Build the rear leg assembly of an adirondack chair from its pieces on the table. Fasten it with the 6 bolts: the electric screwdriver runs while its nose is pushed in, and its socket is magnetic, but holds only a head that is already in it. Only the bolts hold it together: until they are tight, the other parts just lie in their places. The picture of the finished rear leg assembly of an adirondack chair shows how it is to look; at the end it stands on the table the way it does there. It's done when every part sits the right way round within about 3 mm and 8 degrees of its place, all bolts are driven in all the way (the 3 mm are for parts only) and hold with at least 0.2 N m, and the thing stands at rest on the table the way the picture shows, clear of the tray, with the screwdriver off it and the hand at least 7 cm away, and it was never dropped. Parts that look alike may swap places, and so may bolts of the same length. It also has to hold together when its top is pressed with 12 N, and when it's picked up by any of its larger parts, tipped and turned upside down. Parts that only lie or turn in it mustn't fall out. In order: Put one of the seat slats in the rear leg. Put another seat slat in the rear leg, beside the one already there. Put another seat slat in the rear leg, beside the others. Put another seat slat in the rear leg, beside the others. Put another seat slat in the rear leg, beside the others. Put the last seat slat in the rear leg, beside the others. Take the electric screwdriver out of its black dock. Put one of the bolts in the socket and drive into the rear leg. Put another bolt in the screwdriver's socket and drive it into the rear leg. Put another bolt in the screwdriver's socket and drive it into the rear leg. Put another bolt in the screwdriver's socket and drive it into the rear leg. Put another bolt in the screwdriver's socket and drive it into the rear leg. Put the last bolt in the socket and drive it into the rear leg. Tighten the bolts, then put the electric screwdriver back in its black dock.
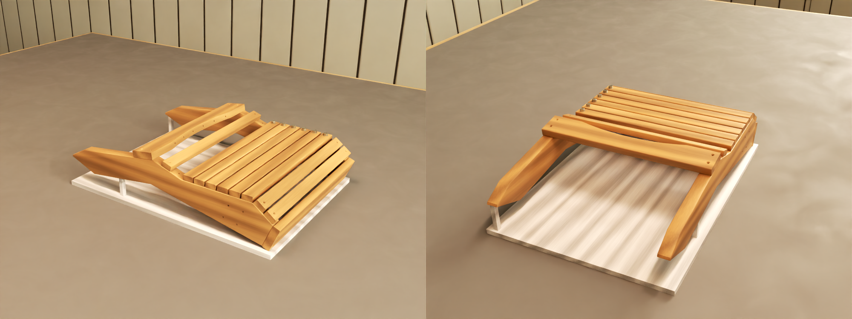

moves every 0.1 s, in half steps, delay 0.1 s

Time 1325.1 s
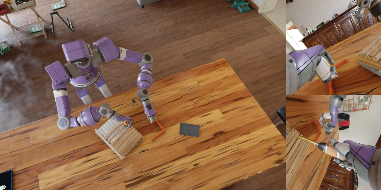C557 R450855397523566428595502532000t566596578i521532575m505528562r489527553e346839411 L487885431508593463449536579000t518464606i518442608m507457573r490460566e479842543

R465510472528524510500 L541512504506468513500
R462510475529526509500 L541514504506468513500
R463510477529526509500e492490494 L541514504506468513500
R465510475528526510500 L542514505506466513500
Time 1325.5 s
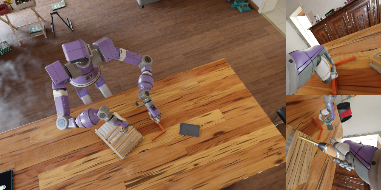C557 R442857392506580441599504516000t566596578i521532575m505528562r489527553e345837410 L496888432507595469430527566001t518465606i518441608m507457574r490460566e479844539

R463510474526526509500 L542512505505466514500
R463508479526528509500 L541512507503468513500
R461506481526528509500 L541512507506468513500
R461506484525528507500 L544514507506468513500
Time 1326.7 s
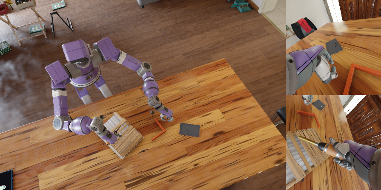C557 R417862383472596497589525463000t566596578i521532575m505528562r489527553e341834408 L517896435497598479401500515001t518465606i518441608m507457574r490460566e477846524

R462502491522530507500
R462504491522530507500
R465506491522530507500
R466510492521532508500 L501500501
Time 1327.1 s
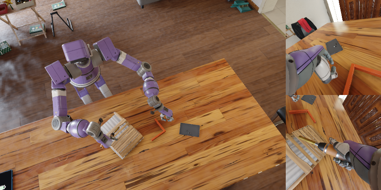C557 R409863382469593519578537450000t566596578i521532575m505528562r489527553e339834407 L517896435497598479401500515001t518465606i518441608m507457574r490460566e477846523

R465514494521532508500
R465516494519532507500
R466516495519530507500
R472514496517526504500
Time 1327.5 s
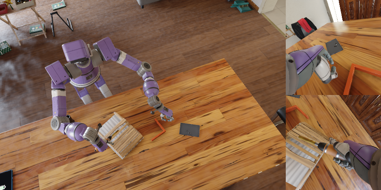C557 R401867382471586542561550439000t566596578i521532575m505528562r489527553e337835408 L517896435497598479401500515001t518465606i518441608m507457574r490460566e477846524

R479510497514520504500
R487504498
hold
L500500500
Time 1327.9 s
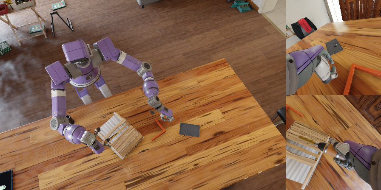C557 R399868381474583550555555437000t566596578i521532575m505528562r489527553e336836408 L517896435497598479401500515001t518465606i518441608m507457574r490460566e477846524

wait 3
B500501499
B501505497
B501509495
B502514493
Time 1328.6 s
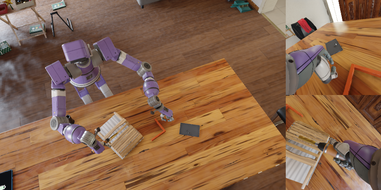C557 R399868382474583550554555437000t566596578i521532575m505528562r489527553e336836408 L518895435497598479401500516001t518465606i518441608m507457574r490460566e477846523

B502519491
B503523488
B504526486
B505529484
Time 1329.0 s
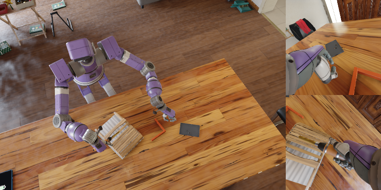C557 R403868385476583550552555435000t566596578i521532575m505528562r489527553e341836414 L523895434496598479402500519001t518465606i518441608m507457574r490460566e486846524

B505533482
B505536481
B505537480
B506538479
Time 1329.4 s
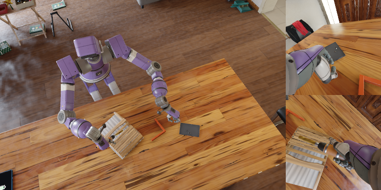C557 R408868390478583552549555432000t566596578i521532575m505528562r489527553e348836422 L531896432495598479403500524001t518465606i518441608m507457574r490460566e499846524

B506539479
B506540479
B506540478
B506540478
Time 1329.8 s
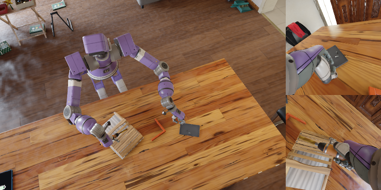C557 R414868393481583553545555430000t566596578i521532575m505528562r489527553e355836428 L539896429494598480404500530001t518465606i518441608m507457574r490460566e510846523

B505538480
B505537481
B505534482
B505532482
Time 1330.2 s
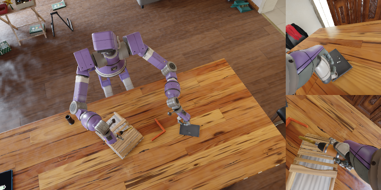C557 R421868398484583554541555427000t566596578i521532575m505528562r489527553e364836436 L548896427493598480406500535001t518465606i518441608m507457574r490460566e524846521

B504528484
B504525486
B503521489
B502517491
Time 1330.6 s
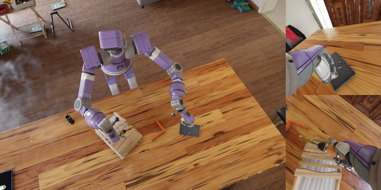C557 R426868401486583554537555425000t566596578i521532575m505528562r489527553e371836441 L554896424492598480408500539001t518465606i518441608m507457574r490460566e535846519

B501513493
B501509495
hold
hold
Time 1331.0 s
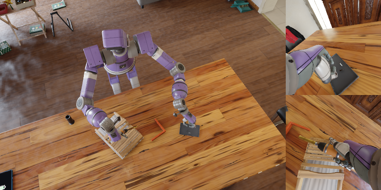C557 R428868402487583555536555425000t566596578i521532575m505528562r489527553e374836444 L557896422492598481409500541001t518465606i518441608m507457574r490460566e540846518

hold
hold
hold
hold
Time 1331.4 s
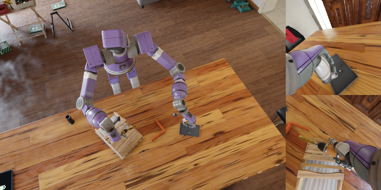C557 R428868402487583555536555425000t566596578i521532575m505528562r489527553e374836444 L557896422492598481409500541001t518465606i518441608m507457574r490460566e541846518

hold
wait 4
L500502500
L500524500
L499550501
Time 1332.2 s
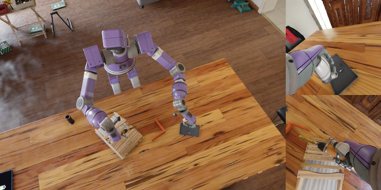C557 R428868402487583555536555425000t566596578i521532575m505528562r489527553e374836444 L557896422492598480409500541001t518465606i518441608m507457574r490460566e541846518

L499546501
L499522501
L500502500500500500500
hold
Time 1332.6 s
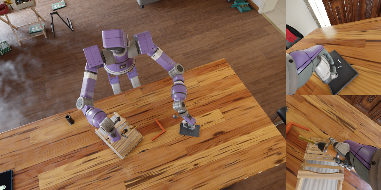C557 R428868402487583555536555425000t566596578i521532575m505528562r489527553e374836444 L556903422492598481409500541001t518465606i518441608m507457574r490460566e538849518

hold
hold
L500500500
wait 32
L498502494500504500500
L491508478500516500500
L489514470501522499500
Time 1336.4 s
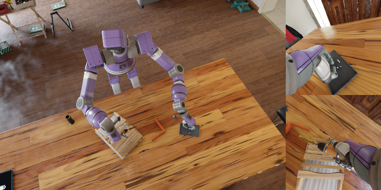C557 R428868402487583555536555425000t566596578i521532575m505528562r489527553e374836444 L556904421491598481411500545001t518465606i518441608m507457574r490460566e538849517

L491518478500516500500
L496518490500508500500
L497512500
hold
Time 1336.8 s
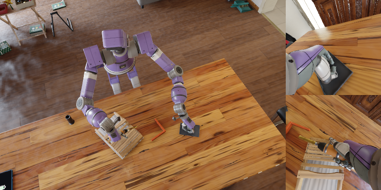C557 R428868402487583555536555425000t566596578i521532575m505528562r489527553e374836444 L554907418489598483415500552001t518465606i518441608m507457574r490460566e536849514

hold
hold
hold
L501502499
L501506499
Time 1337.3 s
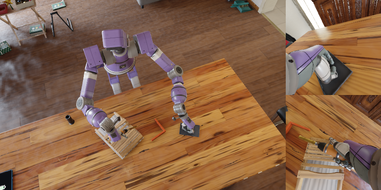C557 R428868402487583555536555425000t566596578i521532575m505528562r489527553e374836444 L554907418489598483415500552001t518465606i518441608m507457574r490460566e536849514

L500506500
L501506501499500499500
L501504501
L500504500
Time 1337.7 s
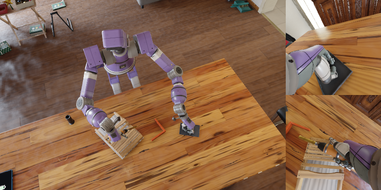C557 R428868402487583555536555425000t566596578i521532575m505528562r489527553e374836444 L555908418490598482415501552001t518465606i518441608m507457574r490460566e536850514

L500504500
L500506500
hold
L500504500t499500501i500501501
Lt499496501i500504501
hold
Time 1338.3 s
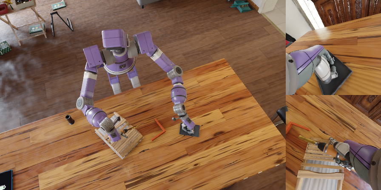C557 R428868402488583555536555425000t566596578i521532575m505528562r489527553e374836444 L555908418490598482415501552000t518464606i518442608m507457574r490460566e536850514

Li501505500
Lt500497500i500505499
hold
Lt500502500i500501500
